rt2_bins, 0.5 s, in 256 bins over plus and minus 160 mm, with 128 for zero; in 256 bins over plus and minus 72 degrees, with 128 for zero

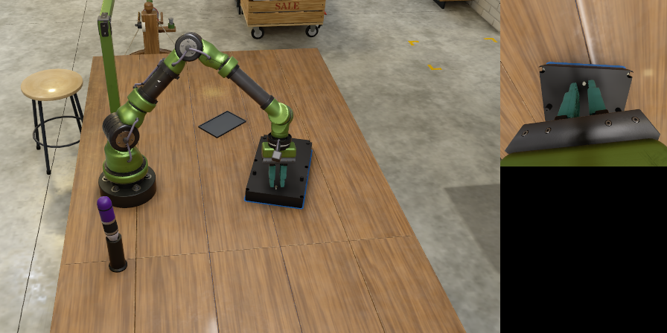R 442 -82 821, -2 -14 -99, -100 8 1, 20. Camera 143 -1389 1902, 13 78 -61, 99 -14 3

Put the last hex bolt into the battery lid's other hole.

0 133 126 127 139 126 58 200
